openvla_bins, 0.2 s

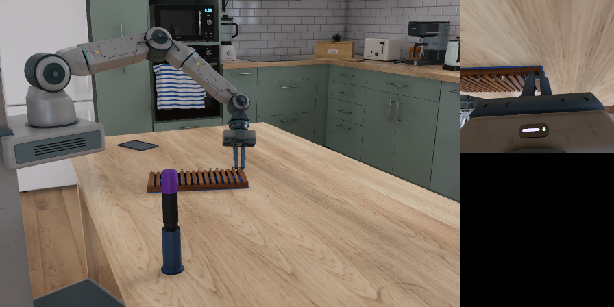R 32 39 1655, 1 95 -33, 99 3 13, 10. Base. Camera 513, 0 -96 -27

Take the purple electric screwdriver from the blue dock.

128 119 125 128 128 128 23 128 128 128
